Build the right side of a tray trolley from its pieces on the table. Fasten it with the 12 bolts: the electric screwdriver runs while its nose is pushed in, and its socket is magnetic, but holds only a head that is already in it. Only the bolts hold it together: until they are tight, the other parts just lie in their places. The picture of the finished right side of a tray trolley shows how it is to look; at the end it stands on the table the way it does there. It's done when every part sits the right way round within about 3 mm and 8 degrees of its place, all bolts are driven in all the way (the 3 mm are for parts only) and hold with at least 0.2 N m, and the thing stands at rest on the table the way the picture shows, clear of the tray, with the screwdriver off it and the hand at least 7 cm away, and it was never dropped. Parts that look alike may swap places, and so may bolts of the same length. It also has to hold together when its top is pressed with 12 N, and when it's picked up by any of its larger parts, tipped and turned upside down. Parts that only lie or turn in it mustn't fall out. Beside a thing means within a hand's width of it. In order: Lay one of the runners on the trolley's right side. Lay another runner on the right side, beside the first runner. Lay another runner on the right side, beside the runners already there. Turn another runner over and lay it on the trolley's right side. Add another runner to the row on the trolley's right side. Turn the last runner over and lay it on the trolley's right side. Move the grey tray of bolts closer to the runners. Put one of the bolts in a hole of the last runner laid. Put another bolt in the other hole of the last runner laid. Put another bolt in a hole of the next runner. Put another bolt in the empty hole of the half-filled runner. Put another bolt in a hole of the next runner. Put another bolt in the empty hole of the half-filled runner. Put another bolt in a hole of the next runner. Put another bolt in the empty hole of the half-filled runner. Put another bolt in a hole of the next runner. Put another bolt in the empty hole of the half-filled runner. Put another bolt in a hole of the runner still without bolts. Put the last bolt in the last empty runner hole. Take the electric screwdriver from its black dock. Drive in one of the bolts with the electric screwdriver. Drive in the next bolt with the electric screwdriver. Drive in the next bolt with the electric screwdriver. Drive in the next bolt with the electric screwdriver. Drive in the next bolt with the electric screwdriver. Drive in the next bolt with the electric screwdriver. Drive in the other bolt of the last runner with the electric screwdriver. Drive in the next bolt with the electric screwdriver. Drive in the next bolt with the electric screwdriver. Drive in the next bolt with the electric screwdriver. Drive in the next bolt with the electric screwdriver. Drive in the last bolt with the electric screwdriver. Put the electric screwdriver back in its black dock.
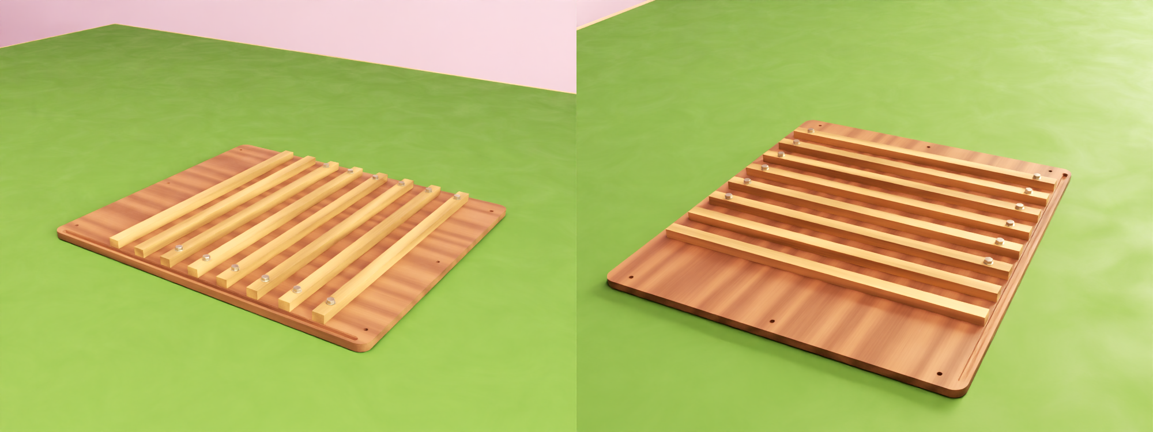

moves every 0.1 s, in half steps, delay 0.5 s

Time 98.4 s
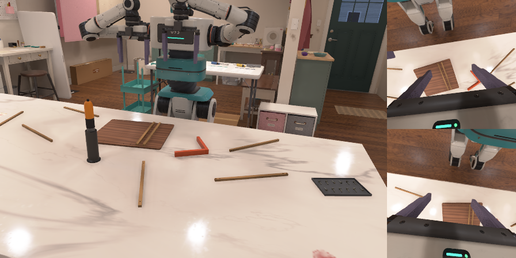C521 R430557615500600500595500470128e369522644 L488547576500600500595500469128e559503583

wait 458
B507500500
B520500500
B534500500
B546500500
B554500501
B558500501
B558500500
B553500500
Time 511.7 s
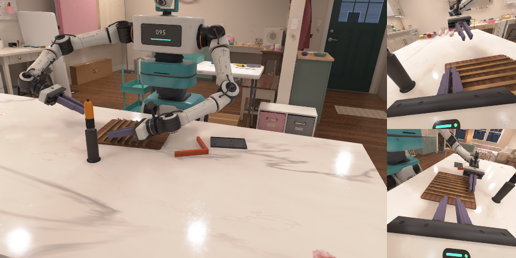C521 R389599551590544494493500400025e342539622 L420613522406529520520499598006e540574554

hold
hold
hold
hold
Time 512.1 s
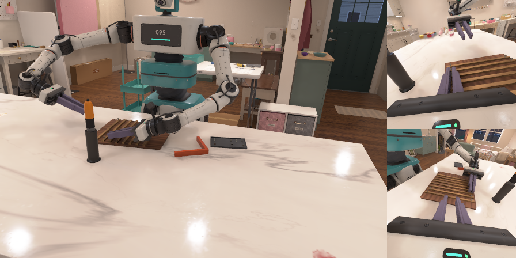C521 R389599551590544494493500400025e342539622 L420614522406529520520499598006e539574554

hold
hold
hold
hold
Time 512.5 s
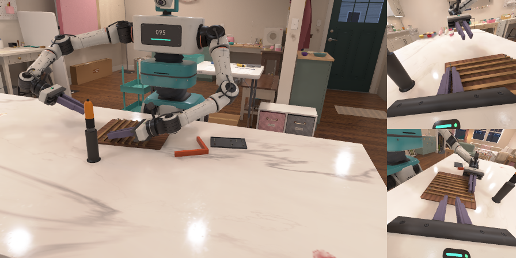C521 R389599551590544494493500400025e342539622 L420614522406529520520499598006e539574554

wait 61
L500500500500500500514
L500500500500500500507
hold
hold
hold
hold
hold
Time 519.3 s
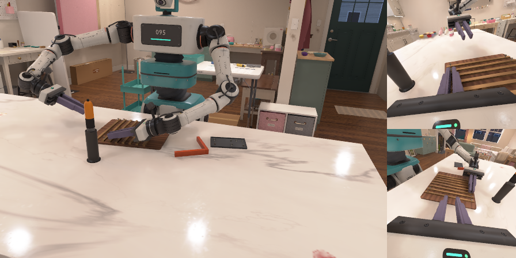C521 R389599551590544494493500400025e342539622 L420614522406529520520499598006e539574554

L502482499501498497500
L509456501503496497500
L540456500507488489500
L580480502514476477500e605438487
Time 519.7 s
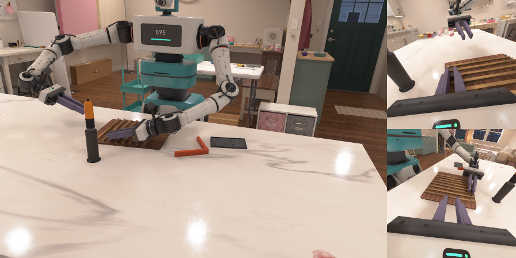C521 R389599551590544494493500400025e342539622 L420614522406529520520499598013e539574554

L606498502520466471500
L612506502524464469500
L613508504524464469500
L614508503524464469500
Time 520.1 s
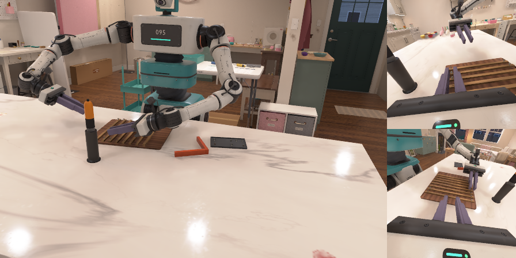C521 R389599551590544494493500400025e342539622 L422608522406531518518497598013e543572553

L615508505524464469500
L613508506526464469500
L614510508525464467500
L616512507523464467500
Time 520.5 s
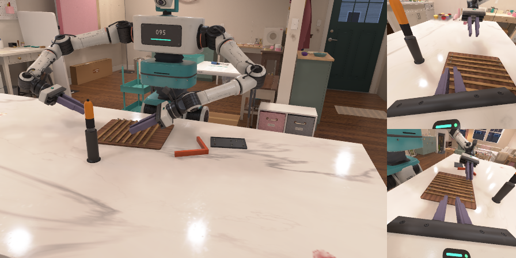C521 R389599551590544494493500400025e342539622 L445608522413550500490482598013e566555551

L619510506523462467500
L623506509525462465500
L621504510525464465500
L618502509523464467500
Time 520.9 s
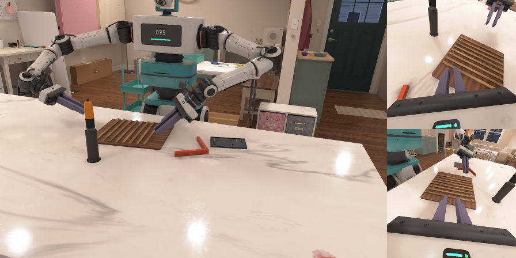C521 R389599551590544494493500400025e342539622 L473609523431571487454471584013e585535558

L618504509525464467500
L618504509525464465500
L619506510525462465500
L619506512525462467500
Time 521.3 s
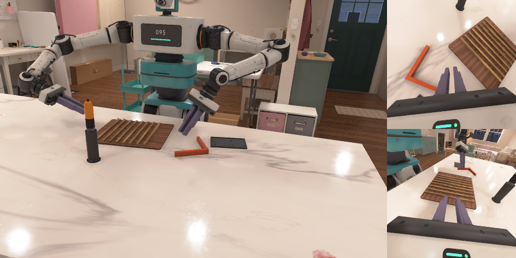C521 R389599551590544494493500400025e342539622 L496610525452586484429472565013e592530566

L609512513522466470500
L592524513519472473500
L560530510513482481500
L524530503
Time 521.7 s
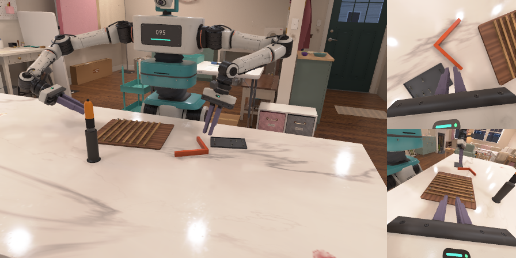C521 R389599551590544494493500400025e342539622 L522611527477597490409483538013e597526574

L504522499503500497500
L497516499
L498512501e496496493
L498510501
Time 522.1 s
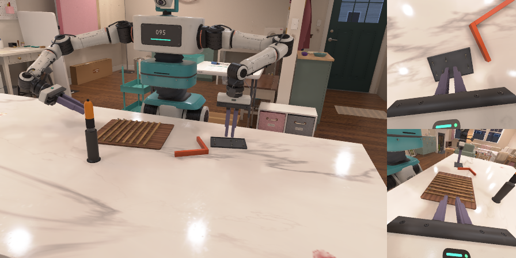C521 R389599551590544494493500400025e342539622 L544615530498600502401498514013e599526577

L498508501
hold
hold
hold
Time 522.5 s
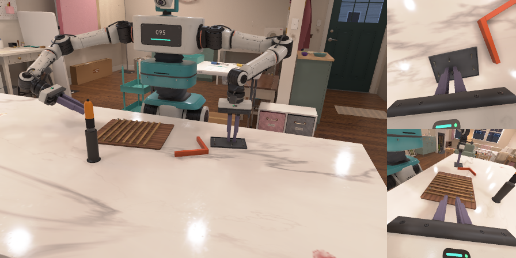C521 R389599551590544494493500400025e342538622 L545620530501600504401500512013e597526574

hold
hold
hold
hold
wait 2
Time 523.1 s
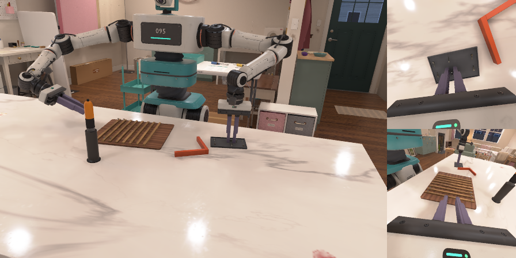C521 R389599551590544494493500400025e343538622 L545620530500600504401500512013e597526574

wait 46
L502502499500500500487
hold
hold
hold
hold
hold
L500498500
L496478501499502503500
L484456503497506505500
L450456516492518515500
L416474527487532525500
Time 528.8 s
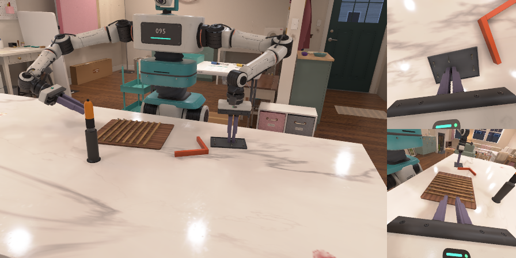C521 R389599551590544494493500400025e343538622 L545620530500600504401500512006e597526574

L397488533483540533500
L392494537482542535500
L390496537482540537500
L391494539484540536500
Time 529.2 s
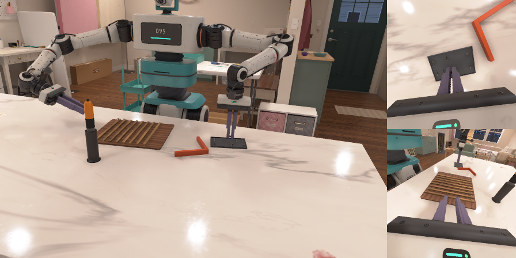C521 R389599551590544494493500400025e343538622 L542614531497600502401497516006e598525576

L393492540484542535500
L397490539482542535500
L395488540482542535500
L393488540482542535500
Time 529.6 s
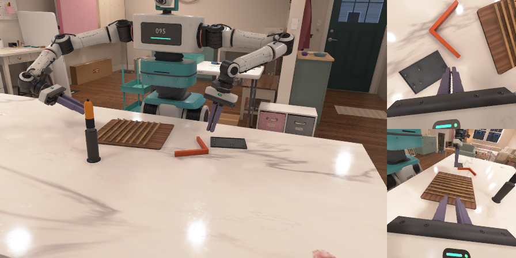C521 R389599551590544494493500400025e343538622 L520612538473596493414479546006e600524579

L394490542482540535500e472526459
L396490544484540535500
L396488544484542535500
L399490547484542535500
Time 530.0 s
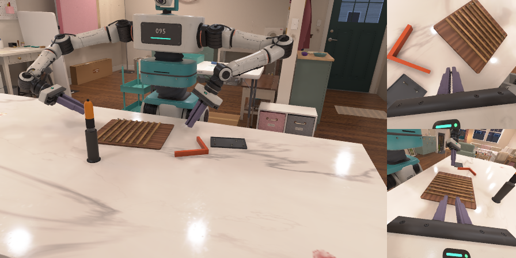C521 R389599551590544494493500400025e343538622 L496610547447585494440467573006e598527577

L401490546482540535500
L403492544481540533500
L402492542481540533500
L403490544482542535500
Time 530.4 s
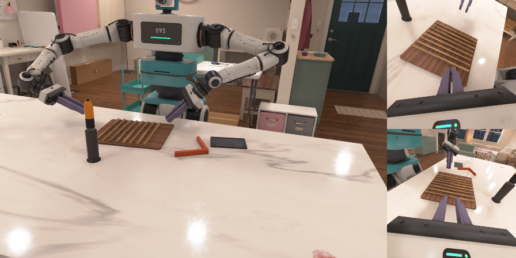C521 R389599551590544494493500400025e343538622 L470607558425565506480468593006e590535565

L405488545482542535500
L413494542481538533500
L440520530486526523500
L469542516494514513500
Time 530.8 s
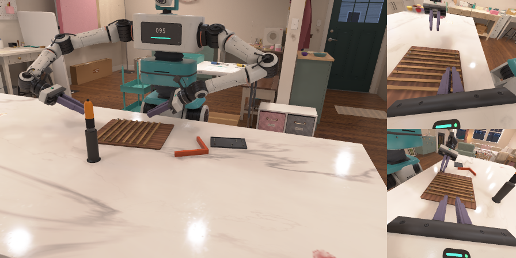C521 R389599551590544494493500400025e343538622 L451605566415549522512478597006e580544558

L489538506
L496524501498500501500
L500516500
L503512501
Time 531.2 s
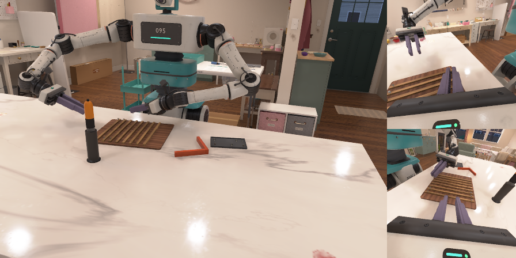C521 R389599551590544494493500400025e343538622 L430605576415531543545498589006e560567557

hold
L500502500
hold
hold
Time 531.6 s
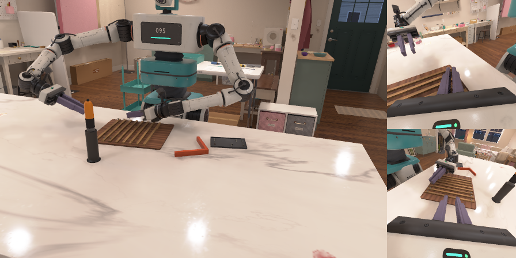C521 R389599551590544494493500400025e343538622 L429611577415529545547501588006e557572560

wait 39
L499500498
hold
L502502499
L502504499
L500504500
L500504500
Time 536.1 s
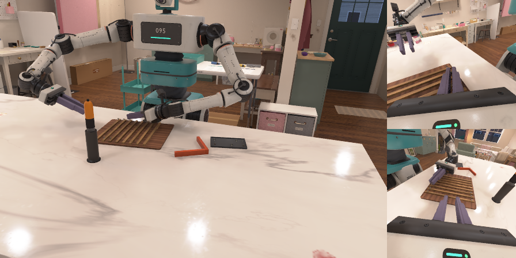C521 R389599551590544494493500400025e343538622 L429612577415529545547501588006e557572560

hold
hold
L498502501
hold
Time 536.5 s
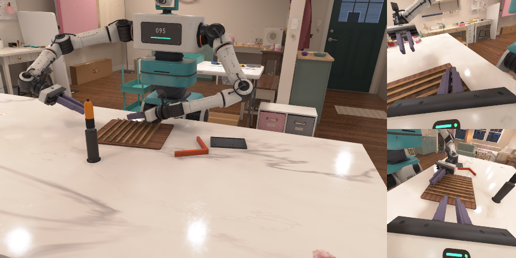C521 R389599551590544494493500400025e343538622 L429613577415529545547501588006e557573561

L500502500e499498492
L500502500
L499504498
hold
